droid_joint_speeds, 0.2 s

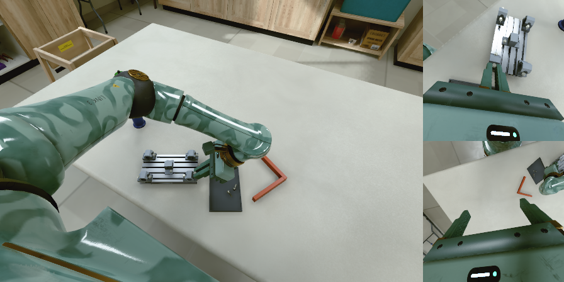R joints 134 45 -91 113 -101 128 -154, 369 -183 467, 1 0 -100, 0 100 0, 110. L joints 74 23 -105 86 130 -139 64, 377 224 56, -34 59 -73, 86 50 0, 8. Torso joints 336. Base. Camera 132 37 605, 53 31 -79, 50 -87 0

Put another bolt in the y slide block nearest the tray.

[0.00, 0.00, 0.00, 0.00, 0.00, 0.00, 0.00, 0.00, -0.01, -0.01, 0.01, -0.02, -0.02, 0.00, -0.01, 1.00, 0.000, 0.000, 0.000, 0.00]
